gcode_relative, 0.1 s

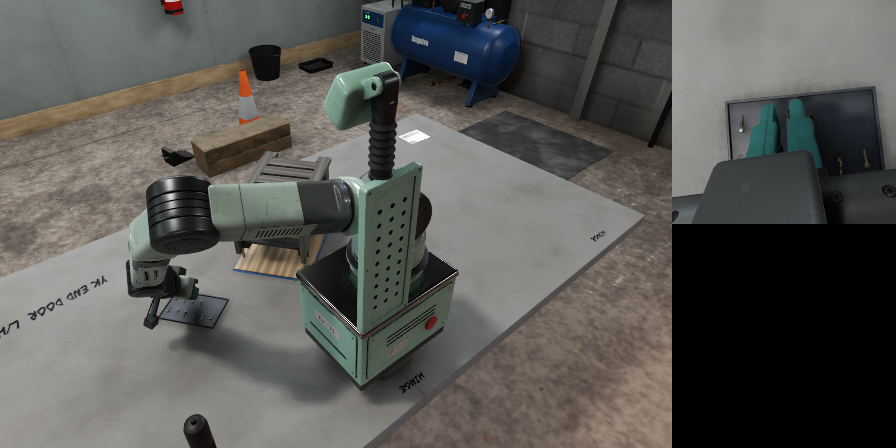R 384 268 799, 39 -43 -81, -74 -67 0, 11. Camera -491 473 1644, 63 -48 -61, -62 -79 -2

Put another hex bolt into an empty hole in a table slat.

G91 G1 X-0.3 Y0.4 Z-2.3 A-1.7 B-1.5 C0.0 S11.0
